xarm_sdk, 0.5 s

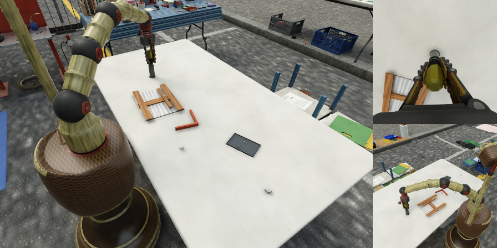R 587 567 130, 1 -1 -100, 96 30 0, 32. Base. Camera 77 -776 814, 38 63 -68, 86 -52 -1
arm.set_servo_cartesian([587.1, 567.3, 130.2, 179.8, 0.6, 107.2])
arm.set_gripper_position(205)
base.move(0.0, 0.0, 0.0)

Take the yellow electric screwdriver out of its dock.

arm.set_servo_cartesian([586.5, 566.9, 163.9, 180.1, 0.6, 107.2])
arm.set_gripper_position(0)
